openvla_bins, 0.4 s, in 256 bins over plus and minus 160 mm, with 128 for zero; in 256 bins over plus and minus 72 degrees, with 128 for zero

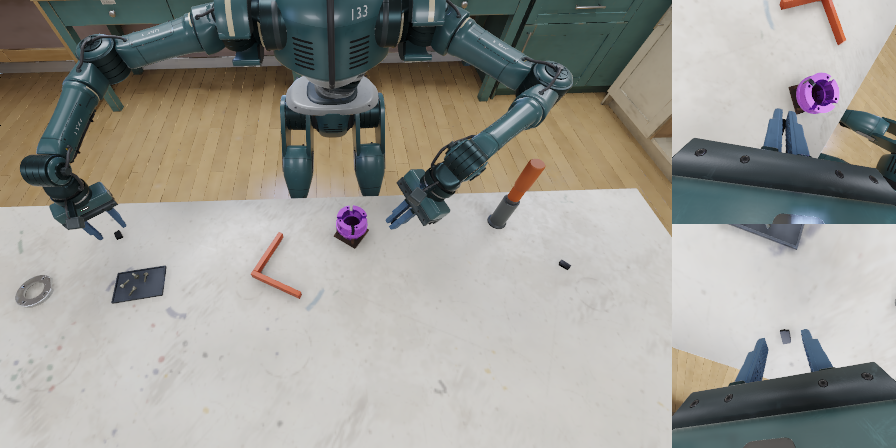R -568 11 812, 1 56 83, -77 54 -35, 47. L 131 -5 735, -51 53 67, -43 -84 33, 7. Base. Camera 724, -1 -56 -83

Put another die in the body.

128 128 128 128 128 128 109 107 107 141 106 117 169 0 128 128 128
